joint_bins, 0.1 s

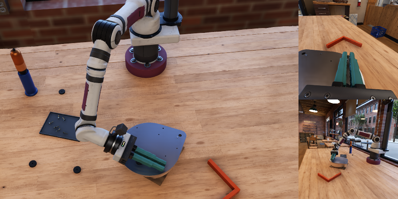R joints 28 69 76 50 91 10, 520 -17 84, 41 86 -31, 90 -44 -2, 6. Camera 985 -111 954, -64 8 -77, 12 99 0

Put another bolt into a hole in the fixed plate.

128 129 128 128 128 128 11
